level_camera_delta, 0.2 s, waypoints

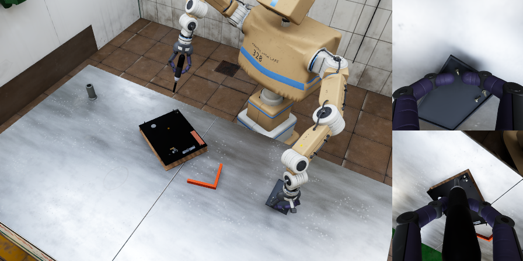R -86 1003 1269, -21 96 -19, 98 21 -2, 22, tips 0 -19 145, 0 20 146. L 361 1261 673, 0 100 0, -100 0 -6, 9, tips 0 13 130, 0 -12 130. Base. Camera 1270, 0 75 66, 100 0 0

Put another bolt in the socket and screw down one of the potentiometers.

R501499500501500500486t500528486i500458475 L500505500499500500501t500500500i500499500 B500500500
